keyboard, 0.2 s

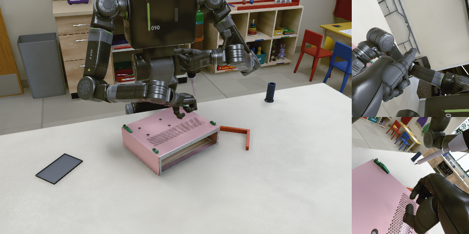R 45 659 1097, 25 96 13, 67 -27 69, 3, tips 17 34 106, 18 60 107, 7 43 74, -10 41 66, -22 39 60. L 1 406 1144, -82 -13 56, 57 -31 76, 0, tips 65 -96 80, 22 -36 72, 5 -30 62, -11 -30 64, -29 -45 76. Base. Camera 792, 0 52 85, 100 0 0

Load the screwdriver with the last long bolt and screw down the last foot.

L> a5 f5 w41 k5 e6 j3
